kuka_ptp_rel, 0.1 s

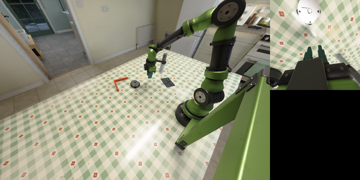R joints 30 18 34 117 -42 52 -49, 380 -36 106, 11 -16 -98, 83 -53 18, 23. Camera 38 445 547, 50 -47 -73, -69 -73 0

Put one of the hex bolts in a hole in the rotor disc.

PTP_REL {A1 0.37, A2 -1.34, A3 -0.80, A4 1.44, A5 0.46, A6 -1.50, A7 3.30}
